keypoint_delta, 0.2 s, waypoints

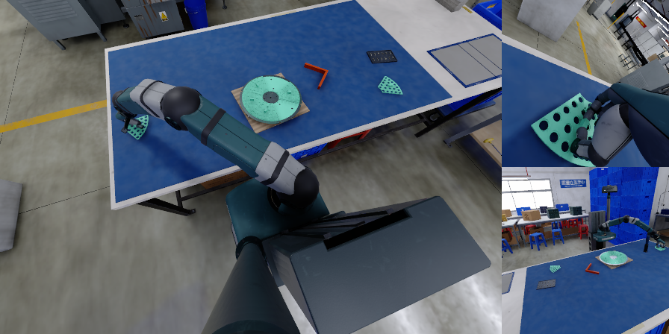R -541 672 471, 4 99 9, -93 1 36, 6, tips 18 31 106, 19 60 108, 7 44 66. Base. Camera 676, 0 93 36, 100 0 0

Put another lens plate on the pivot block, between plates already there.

R498501492497498520507498512t499503499i500495498m500500498 B499500500
